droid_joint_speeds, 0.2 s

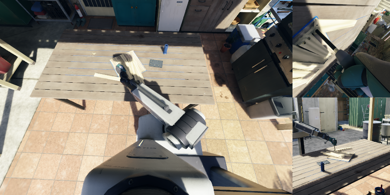R joints -45 68 48 -100 -20 14, 602 400 147, 95 -24 -21, 19 96 -23, 0, tips 36 65 102, 19 31 74, 6 28 74, -8 26 68, -21 27 67. Torso joints 690. Base. Camera 7 174 884, 36 1 -93, 3 -100 0

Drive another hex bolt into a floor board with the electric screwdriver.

[0.04, 0.03, 0.008, 0.23, 0.11, -0.19, 1.00, 0.000, 0.000, 0.000, 0.000, 0.000, 0.000, 0.000, 0.000, 0.000, 0.000, 0.000, 0.000, 0.000, 0.000, 0.000, 0.000, 0.000, 0.000, 0.00]
